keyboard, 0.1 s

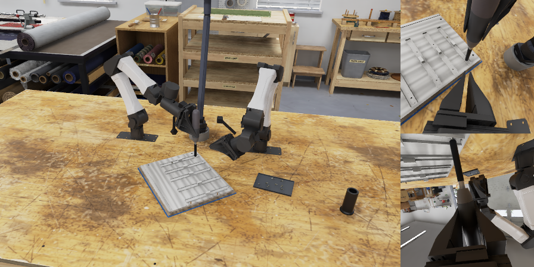R -4 660 1183, 79 31 -53, 56 0 83, 31. L 64 709 1161, -72 64 26, 33 0 94, 9. Camera 798, 1 49 87, 100 -2 0

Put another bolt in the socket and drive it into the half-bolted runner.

R> f2 x5 L> x1
